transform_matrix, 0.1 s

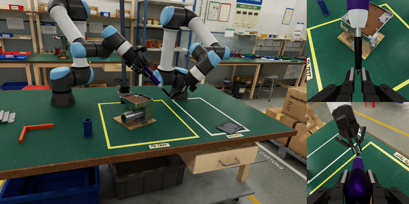R 429 35 295, 31 68 -67, 75 -60 -26, 34. L 492 171 183, -27 -58 -77, -91 42 0, 11. Camera 1445 -292 544, -88 32 -36, 32 95 7
right matrix: 0.577 0.754 0.315 0.429 0.420 -0.604 0.677 0.035 0.700 -0.258 -0.665 0.295; gripper: 0.034
left matrix: -0.327 -0.907 -0.265 0.492 -0.698 0.421 -0.579 0.171 0.637 -0.004 -0.771 0.183; gripper: 0.011

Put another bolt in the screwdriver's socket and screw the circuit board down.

right matrix: 0.576 0.754 0.316 0.429 0.417 -0.603 0.680 0.035 0.703 -0.260 -0.662 0.295; gripper: 0.024
left matrix: -0.326 -0.907 -0.265 0.492 -0.697 0.420 -0.581 0.171 0.639 -0.005 -0.770 0.183; gripper: 0.017
